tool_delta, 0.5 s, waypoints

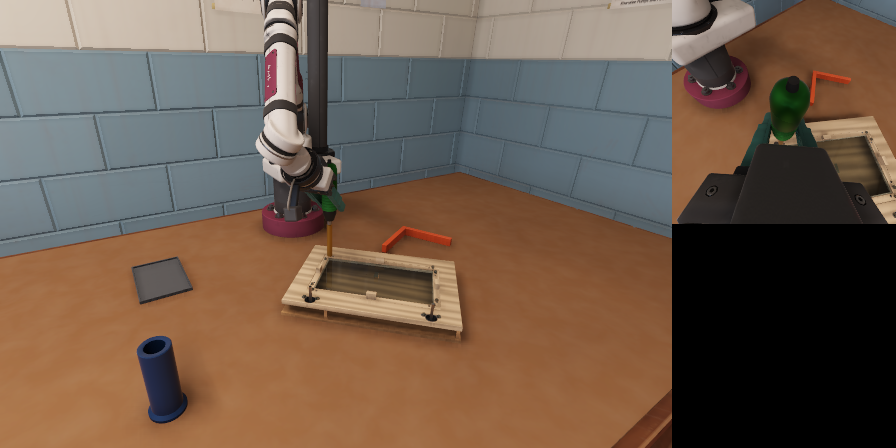R -5 275 722, 31 66 68, 91 -1 -41, 31. Camera 426, 1 40 91, 100 -2 0

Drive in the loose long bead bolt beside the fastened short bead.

R498500502500499501469
